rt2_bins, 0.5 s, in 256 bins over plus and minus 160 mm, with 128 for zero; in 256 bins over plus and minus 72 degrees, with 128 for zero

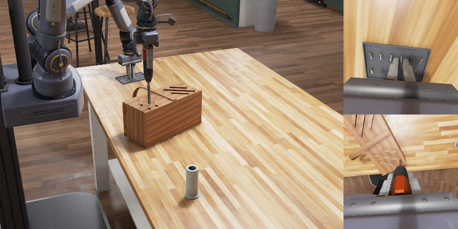R 379 -308 1091, 0 0 -100, 0 -100 0, 32. L 487 365 778, 1 1 -100, -98 -20 -1, 11. Base. Camera -83 -1859 1673, 30 85 -44, 94 -34 -1

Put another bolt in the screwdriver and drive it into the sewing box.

0 128 128 128 128 128 128 253 128 128 125 128 128 128 255 128 128 128
